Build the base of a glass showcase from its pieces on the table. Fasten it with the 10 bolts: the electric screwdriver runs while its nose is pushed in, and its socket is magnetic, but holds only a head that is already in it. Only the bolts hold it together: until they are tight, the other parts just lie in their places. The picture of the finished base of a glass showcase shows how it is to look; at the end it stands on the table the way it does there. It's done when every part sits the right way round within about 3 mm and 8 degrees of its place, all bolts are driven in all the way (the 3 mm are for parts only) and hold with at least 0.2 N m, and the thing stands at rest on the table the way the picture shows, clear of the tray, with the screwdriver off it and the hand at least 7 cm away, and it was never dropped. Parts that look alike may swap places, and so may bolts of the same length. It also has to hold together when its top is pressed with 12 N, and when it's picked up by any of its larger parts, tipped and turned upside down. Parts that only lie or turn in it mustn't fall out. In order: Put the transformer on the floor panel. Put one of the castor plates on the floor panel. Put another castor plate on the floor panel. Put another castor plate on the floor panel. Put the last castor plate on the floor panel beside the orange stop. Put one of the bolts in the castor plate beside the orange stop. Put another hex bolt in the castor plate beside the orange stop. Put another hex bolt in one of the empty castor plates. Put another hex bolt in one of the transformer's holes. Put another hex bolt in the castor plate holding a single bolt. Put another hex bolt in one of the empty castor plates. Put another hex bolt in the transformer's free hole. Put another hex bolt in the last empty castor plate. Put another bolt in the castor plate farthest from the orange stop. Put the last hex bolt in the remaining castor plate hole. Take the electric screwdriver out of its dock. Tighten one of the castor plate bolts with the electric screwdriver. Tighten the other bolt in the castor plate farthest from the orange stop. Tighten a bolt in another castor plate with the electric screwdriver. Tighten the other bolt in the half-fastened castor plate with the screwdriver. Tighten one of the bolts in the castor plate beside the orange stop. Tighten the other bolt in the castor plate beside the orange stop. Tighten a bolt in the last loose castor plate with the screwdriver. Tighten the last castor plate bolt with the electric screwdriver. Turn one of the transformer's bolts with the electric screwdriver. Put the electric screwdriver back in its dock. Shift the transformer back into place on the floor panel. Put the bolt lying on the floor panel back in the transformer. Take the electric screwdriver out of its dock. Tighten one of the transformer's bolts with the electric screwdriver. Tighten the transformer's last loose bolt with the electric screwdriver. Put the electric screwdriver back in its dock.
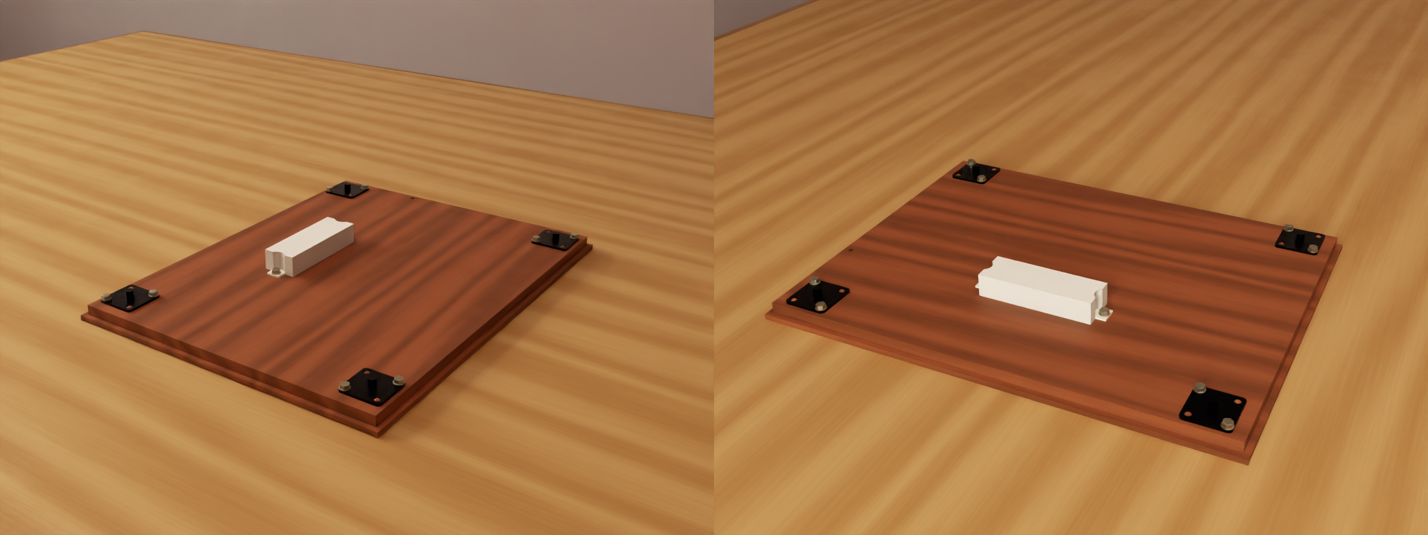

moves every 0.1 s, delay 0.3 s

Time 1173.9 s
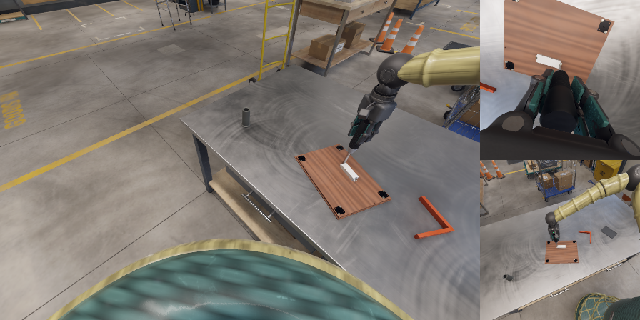C550 R609620380505600500467502594034e656513283

hold
hold
hold
hold
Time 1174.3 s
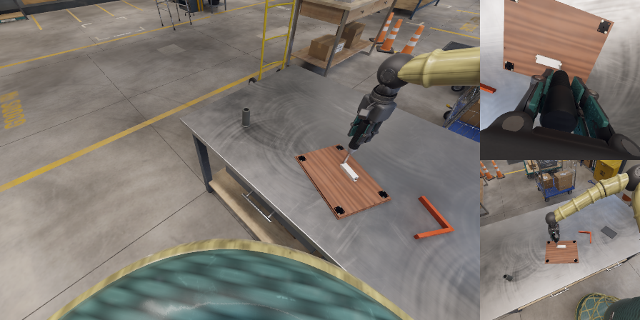C550 R609621380505600500467502594034e657513283

R500503499
hold
hold
R499503500
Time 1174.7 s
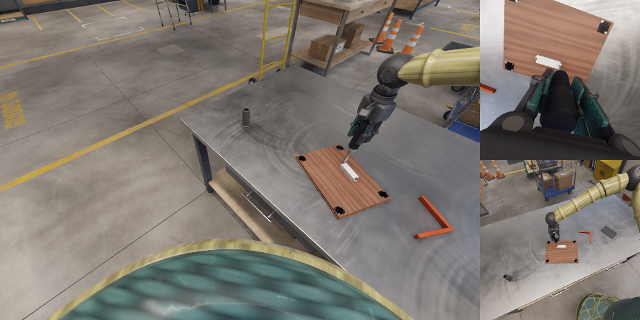C550 R609621380505600500467502594034e657514283

hold
hold
hold
R500504499
